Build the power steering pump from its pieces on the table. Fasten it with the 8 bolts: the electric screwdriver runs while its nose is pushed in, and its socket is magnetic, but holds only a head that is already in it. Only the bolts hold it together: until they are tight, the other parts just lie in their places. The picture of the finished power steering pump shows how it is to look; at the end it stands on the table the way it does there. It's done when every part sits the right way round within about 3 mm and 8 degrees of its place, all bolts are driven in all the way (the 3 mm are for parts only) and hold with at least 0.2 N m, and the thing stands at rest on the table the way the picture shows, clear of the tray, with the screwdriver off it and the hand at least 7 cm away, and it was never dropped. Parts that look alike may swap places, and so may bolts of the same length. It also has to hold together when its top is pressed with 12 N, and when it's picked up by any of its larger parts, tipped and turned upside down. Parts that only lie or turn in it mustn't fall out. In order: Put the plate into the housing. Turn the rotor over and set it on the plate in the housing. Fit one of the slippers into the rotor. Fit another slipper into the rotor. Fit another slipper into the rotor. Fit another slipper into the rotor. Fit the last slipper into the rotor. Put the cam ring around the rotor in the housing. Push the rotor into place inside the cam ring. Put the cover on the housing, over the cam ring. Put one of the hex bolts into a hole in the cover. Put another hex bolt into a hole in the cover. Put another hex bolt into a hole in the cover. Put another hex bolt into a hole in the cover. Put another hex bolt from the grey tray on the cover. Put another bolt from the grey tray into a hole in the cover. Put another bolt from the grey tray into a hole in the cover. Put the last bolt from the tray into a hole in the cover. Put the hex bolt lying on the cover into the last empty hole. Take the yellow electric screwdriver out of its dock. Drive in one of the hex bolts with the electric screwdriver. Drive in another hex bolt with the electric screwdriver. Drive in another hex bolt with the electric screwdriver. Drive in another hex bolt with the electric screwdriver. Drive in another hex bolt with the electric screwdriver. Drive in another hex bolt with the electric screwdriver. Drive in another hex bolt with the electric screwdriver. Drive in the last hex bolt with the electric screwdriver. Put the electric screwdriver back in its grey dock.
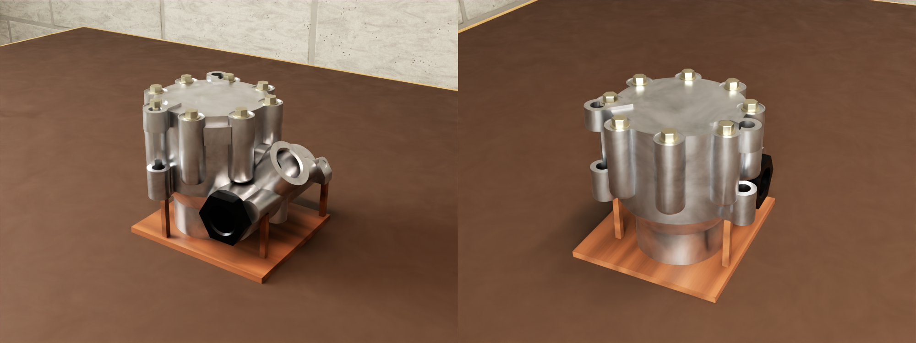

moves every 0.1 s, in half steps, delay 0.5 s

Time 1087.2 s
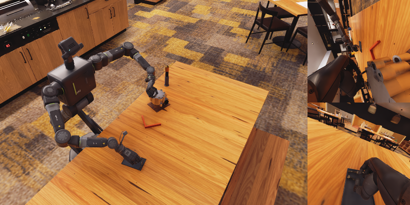C542 R467835478536593513577479439005t518532607i518562608m507543574r490540566l479539560e354777479 L498803604560557443568501573000t518464606i519448608m507455563r490457556l478458551e437747699

hold
hold
hold
hold
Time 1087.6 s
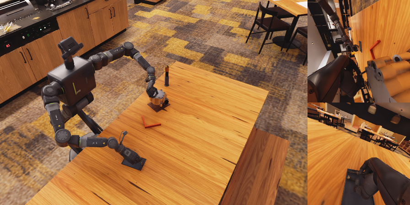C542 R467835479535593513577479439005t518532607i518562608m507543574r490540566l479539560e354777479 L498803604560557443568501573000t518464606i519448608m507455563r490457556l478458551e438747699

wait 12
L496496504
L492494508
L492494508
L494496504
L496498500
L498500498
L500500496
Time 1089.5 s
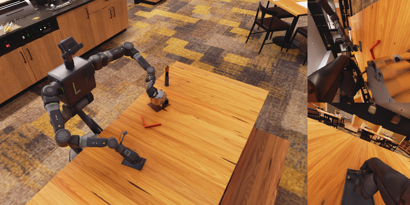C542 R467835479535593513577479439005t518532607i518562608m507543574r490540566l479539560e354777479 L498803604560557443568501573000t518464606i519448608m507455563r490457556l478458551e437747700

Le500510498
hold
L498498500
hold
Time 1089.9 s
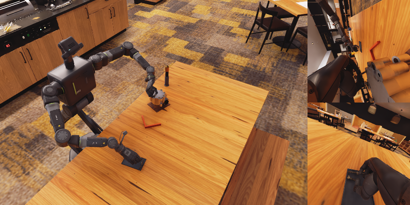C542 R467835479535593513577479439005t518532607i518562608m507543574r490540566l479539560e354777479 L498803605560557443568501573000t518464606i519448608m507455563r490457556l478458551e437747700

hold
hold
hold
hold
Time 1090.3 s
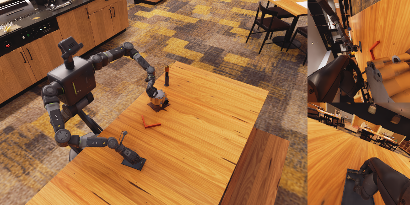C542 R467835479535593513577479439005t518532607i518562608m507543574r490540566l479539560e354777479 L498804605560557443568501573000t518464606i519448608m507455563r490457556l478458551e437748700

hold
hold
hold
hold
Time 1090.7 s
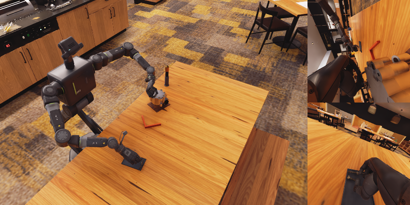C542 R467835479535593513577479439005t518532607i518562608m507543574r490540566l479539560e354777479 L498803604560557443568501573000t518464606i519448608m507455563r490457556l478458551e437748700

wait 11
Le498512502
hold
Le494520504
L498494498
Lt500496498e494520502
hold
Le492524502
hold
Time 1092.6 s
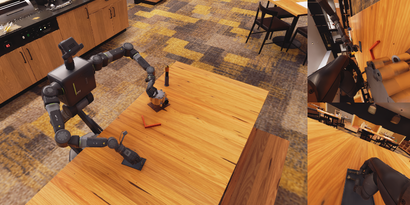C542 R467836479535593513577479439005t518532607i518562608m507543574r490540566l479539560e354778478 L498804604560557443568501573000t518464606i519448608m507455563r490457556l478458551e436750700

Le492526502
L498498500500500498500e494528502
Le492532502
Le492530500
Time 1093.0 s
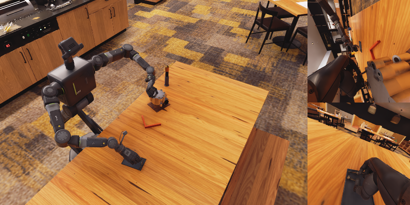C542 R467835479535593513577479439005t518532607i518562608m507543574r490540566l479539560e354777479 L498803604560557443568501573000t518464606i519448608m507455563r490457556l478458551e436754700

Le490532498
Le490538496
Le488544493
Le488548491
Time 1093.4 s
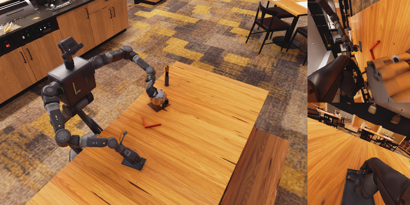C542 R467836479535593513577479439005t518532607i518562608m507543574r490540566l479539560e354778479 L498803604560556443568501573000t518464606i519448608m507455563r490457556l478458551e434759701

Le487554487
Le487560483
Le485564477
Le485566471
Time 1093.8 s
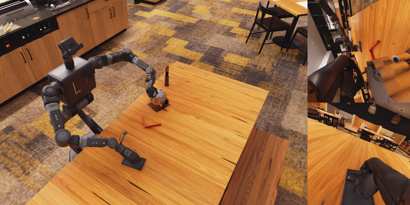C542 R467835479535593513577479439005t518532607i518562608m507543574r490540566l479539560e354777479 L498803604560556443568501573000t518464606i519448608m507455563r490457556l478458551e432766700

Le486566465
Le486568459
Le486568451
Le487566445
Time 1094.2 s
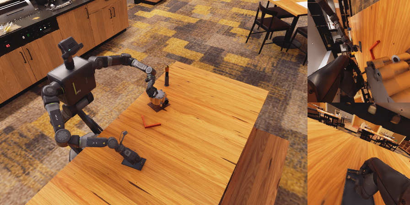C542 R467835479535593513577479439005t518532607i518562608m507543574r490540566l479539560e354777479 L498803604560556443568501573000t518464606i519448608m507455563r490457556l478458551e429777697

Le489564439
L496498500494500494500e482552453
L494498500489500487500
L492498504483500481500
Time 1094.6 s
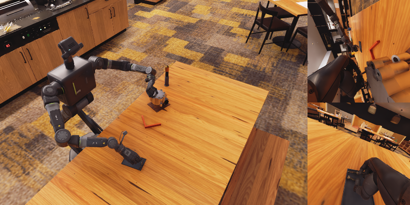C542 R467835479535593513577479439005t518532607i518562608m507543574r490540566l479539560e354777479 L498803604560556443568501573000t518464606i519448608m507455563r490457556l478458551e426791689

L490498506479500477500e457542482
L490498508475500473500
L490500506475500473500
L492500508477500475500
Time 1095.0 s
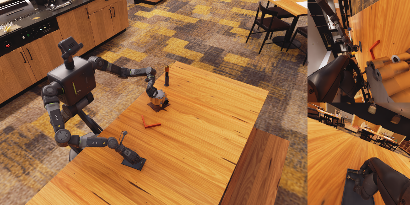C542 R467835479535593513577479439005t518532607i518562608m507543574r490540566l479539560e354777479 L498803604561553442568501573000t518464606i519449608m507455563r490457556l478458551e423801681

L490502508479500475500
L492502506483500481500
L492504504487500487500
L496506502492500494500
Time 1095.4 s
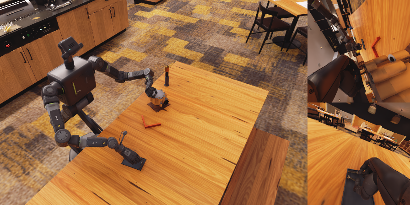C542 R467835479535593513577479439005t518532607i518562608m507543574r490540566l479539560e354777479 L497803605568534435569501573000t518464606i519449608m507455563r490457556l478458551e414809677

L496508500
L498508500
L498506500
hold
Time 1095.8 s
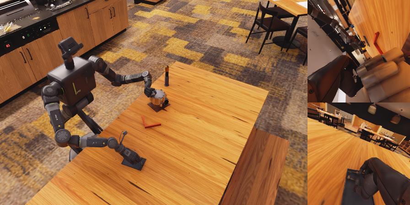C542 R467835479535593513577479439005t518532607i518562608m507543574r490540566l479539560e354777479 L496802606572515432569500573000t518464606i519449608m507455563r490457556l478458551e408814673

hold
hold
hold
hold
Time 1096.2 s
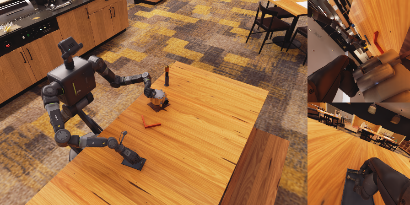C542 R467835479535593513577479439005t518532607i518562608m507543574r490540566l479539560e354777479 L495804607572512432569501573000t517464606i519448608m507455563r490457556l478458551e407815672

hold
Lt501495498
hold
hold
hold
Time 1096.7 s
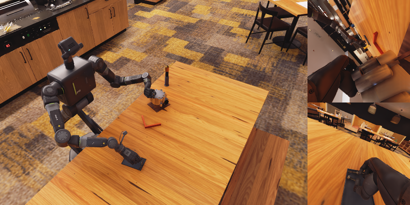C542 R467835479535593513577479439005t518532607i518562608m507543574r490540566l479539560e354777479 L495804607572512432569501573000t517464606i519448608m507455563r490457556l478458551e407815672

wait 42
R498502500
R498514498
R498524498500502500500
R498526498
R498522498
R498518500
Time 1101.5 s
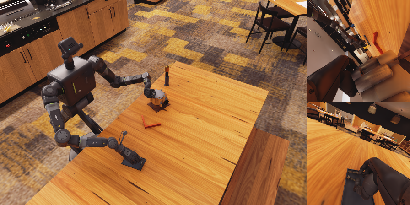C542 R467835479535593513577479439005t518532607i518562608m507543574r490540566l479539560e354777479 L495804607572512432569501573000t518464606i519448608m507455563r490457556l478458551e407815672

R498512502 Lt502495498
hold
R498502500t500505500i501495500
R498504498
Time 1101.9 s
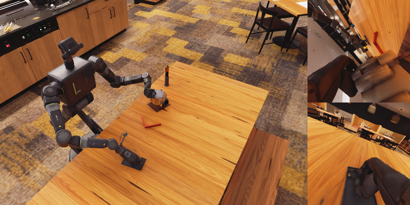C542 R467840478535593512576479439005t518532607i518562608m507543574r490540566l479539560e355780481 L495804607572512432569501573000t518464606i519448608m507455563r490457556l478458551e407815672

Ri501495500
R498504498i500495500
R498506498i500495500 Lt500495498
Rt499502500i500495499
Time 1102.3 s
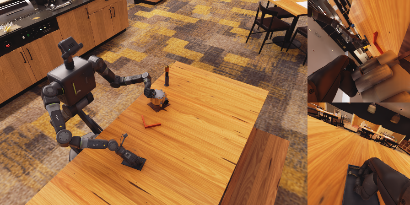C542 R467842478535593513576479439004t518533606i518562608m507543574r490540566l479539560e355781481 L495804607572512432569501573000t518464606i519448608m507455563r490457556l478458551e407815672

Rt499498500i500499499
R498504498t500501499i501497498m500500499r500500499l500500499
Rt500503498i501495497m500500497r500500497l500500497
Rl501500497
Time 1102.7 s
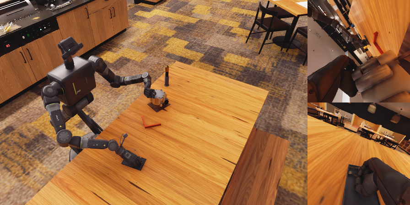C542 R467842478535593513576479439000t518537606i519555608m507543574r490540566l479539560e355781481 L495804607572512432569501573000t519464606i519448608m507455563r490457556l478458551e407815672

Rm500500497r500500497
Rm500500497r500500497l501501497
Rm500500497
Rm500500497r500500497l500500498
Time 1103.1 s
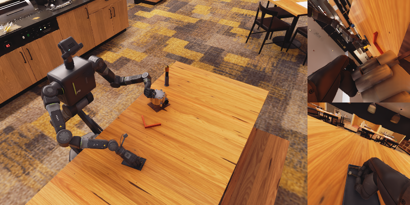C542 R467842478535593513576479439000t518537606i519553608m507543574r490540565l479539559e355781481 L495804607572512432569501573000t518464607i519448608m507455563r490457556l478458551e407815672

Rm500500497r500500497l500500498
Rm500500497l500500498
Rm500500497r499501498l500501498
Rm500500497
Rm500501498r500501499l500501499
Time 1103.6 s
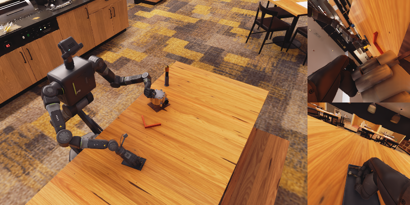C542 R467842478535593513576479439000t518537606i519553608m507544569r491540561l480540554e355781481 L495804607572512432569501573000t518464607i519448608m507455563r490457556l478458551e407815672

Rr500501499l500501499
hold
Rr500501499
Rr500501499l500501500
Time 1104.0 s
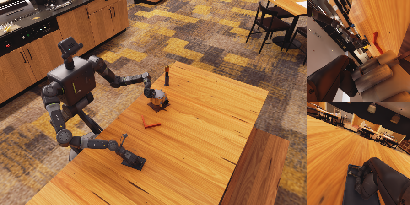C542 R467842478535593513576479439000t518537606i519553608m507544565r490540558l479540552e355781481 L495804607572512432569501573000t518464607i519448608m507455563r490457556l478458551e407815672

Rr500502499
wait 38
Lt500495497
hold
hold
hold
hold
hold
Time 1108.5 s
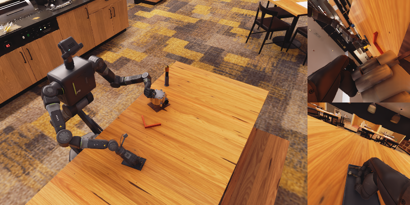C542 R467842478535593513576479439000t518537606i519553608m507545563r490543556l478542551e355781481 L495804607572512432569501573000t518464607i519448608m507455563r490457556l478458551e407815672

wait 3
Lt500497498i501503498
R498500498 Lt500499499i500501499
R498496498 Lt500501500i500499500
R498488498 Lt500502500
R498478500 Lt500503500i500498500
R500468502t501504498 L496494502t500506501i499491500m500501504r500501502l500501501
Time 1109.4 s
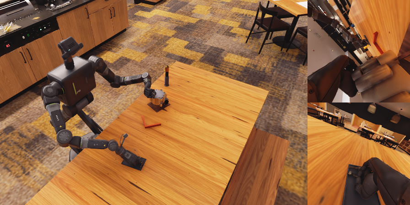C542 R467842478535593513576479439000t518537606i519553608m507545563r490543556l478542551e355781481 L495804607572512432569501573000t518464606i519448608m507455563r490457556l478458551e407815672

R500462502 L492488506t500505501i499490500m500502507r500501504l500501503
R500454500e497474486 L487480511t500502500i499493500m500502507r500503505l500501504
R498450504t500504498 L483474515t499499500m499500506r500501506l501503504
R497456522506500500500 L483468515m499499505l501501504
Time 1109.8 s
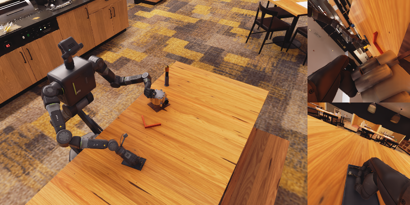C542 R467841478535593512576479439000t518537606i519553608m507544563r490543556l478542551e355780481 L495804607572512432569501573000t518466606i519447608m507455563r490457556l478458551e407815672

R494468546512500503500 L481464513t499500500i500499500r500499503l501501504
R493470570518500503500 L478468501496502508500t500501500i499499500r500500502
R492468584522500503500 L472476489489504516500
R490468592524500505500e506494500 L465480480483506521500r500501501l500500501
